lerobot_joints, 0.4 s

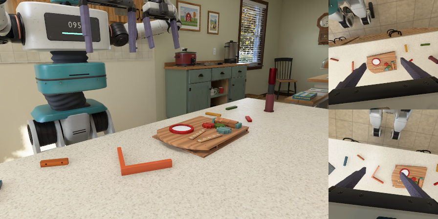R joints 101 7 -72 80 -82 111 -104, 441 5 309, 0 0 -100, 0 100 0, 128. L joints 131 75 -91 130 -69 104 -122, 336 299 328, 26 0 -97, 0 100 0, 128. Torso joints 329. Base. Camera 1036 -296 283, -74 62 -25, 64 76 -2
{"right_j1.pos": 101.3, "right_j2.pos": 7.4, "right_j3.pos": -72.3, "right_j4.pos": 80.0, "right_j5.pos": -81.7, "right_j6.pos": 110.5, "right_j7.pos": -104.1, "right_grip.pos": 100, "left_j1.pos": 131.0, "left_j2.pos": 74.9, "left_j3.pos": -91.0, "left_j4.pos": 130.3, "left_j5.pos": -68.7, "left_j6.pos": 103.8, "left_j7.pos": -122.1, "left_grip.pos": 100, "t1.pos": 329.0, "forward.pos": 0.0, "left.pos": 0.0, "turn_left.pos": 0.0}

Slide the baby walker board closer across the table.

{"right_j1.pos": 101.5, "right_j2.pos": 7.3, "right_j3.pos": -72.0, "right_j4.pos": 79.8, "right_j5.pos": -81.6, "right_j6.pos": 110.9, "right_j7.pos": -104.1, "right_grip.pos": 100, "left_j1.pos": 130.7, "left_j2.pos": 74.6, "left_j3.pos": -89.9, "left_j4.pos": 129.9, "left_j5.pos": -68.2, "left_j6.pos": 104.5, "left_j7.pos": -121.9, "left_grip.pos": 100, "t1.pos": 296.6, "forward.pos": 0.0, "left.pos": 0.0, "turn_left.pos": 0.0}
